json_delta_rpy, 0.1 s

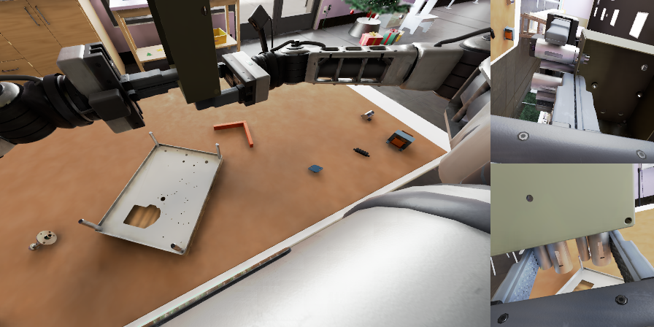R 401 -71 1071, -1 100 -1, 100 1 0, 74. L 404 -44 1096, 1 -100 0, 0 0 100, 0. Base. Head -25 54. Camera 106 -31 1239, 53 -25 -81, -42 -91 0

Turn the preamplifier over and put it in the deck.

{"right": {"position": {"x": 0.2, "y": 0.1, "z": -0.8}, "grip": 0.80}}
